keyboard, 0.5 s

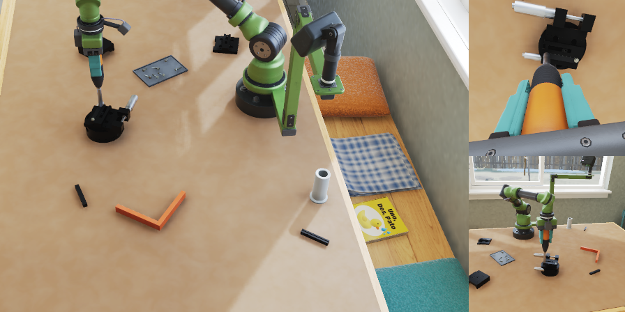R -326 1150 1495, 0 100 0, 14 0 -99, 36. Camera 1354, 3 70 71, 100 -4 0

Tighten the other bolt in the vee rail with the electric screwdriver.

> d1 r11 s1 x36
